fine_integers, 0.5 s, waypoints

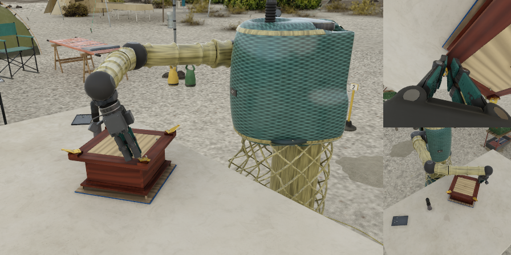R 676 308 178, -32 7 -95, -22 -97 1, 12. Base. Camera 788 1321 661, -27 -89 -37, -96 30 -1
67635,30811,17767,-30488,3474,5138,1229,0,0,0

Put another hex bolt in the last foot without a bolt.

68683,24140,21884,-31171,462,4010,1229,-1,2,-2
